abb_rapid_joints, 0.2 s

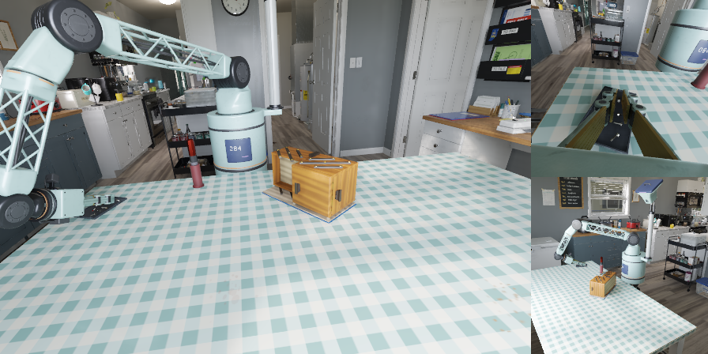R joints 38 74 77 -25 91 -13, 444 -501 27, -89 16 -42, 18 98 0, 14. Torso joints 155. Base. Camera 1326 29 430, -92 7 -39, 10 99 -6
MoveAbsJ [37.8,74.1,76.9,-25.4,91.2,-12.9], vmax, fine, tool0;
g_MoveTo 13.7;
Set_torso [155.1];
Set_base [0.0,0.0,0.0];

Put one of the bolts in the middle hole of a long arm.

MoveAbsJ [37.8,74.2,76.8,-25.4,91.1,-12.9], vmax, fine, tool0;
g_MoveTo 6.6;
